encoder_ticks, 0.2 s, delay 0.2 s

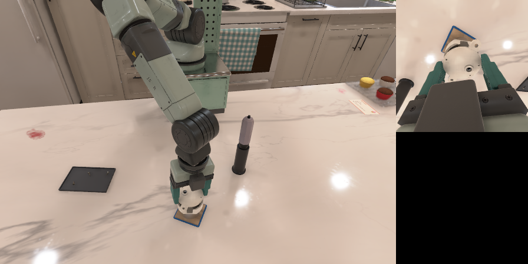R joints 36 62 43 99 -59 49 28, 490 -92 89, -5 -4 -100, 16 -99 3, 70. Camera 847 -150 596, -76 16 -63, 19 98 2
2454,2754,2540,3169,1374,2601,2369,70

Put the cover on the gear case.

2446,2766,2529,3163,1367,2592,2374,50
